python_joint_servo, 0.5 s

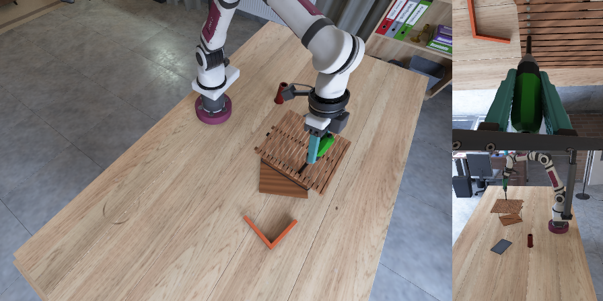R joints 21 21 81 -16 72 -32, 458 -163 297, 28 -5 -96, 18 98 0, 31. Camera 410 -489 725, -28 41 -87, 82 57 0
arm.servo_j([0.371, 0.369, 1.413, -0.286, 1.259, -0.567])
arm.gripper.move(0.031)

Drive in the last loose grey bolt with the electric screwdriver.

arm.servo_j([0.369, 0.370, 1.424, -0.283, 1.242, -0.559])
arm.gripper.move(0.000)
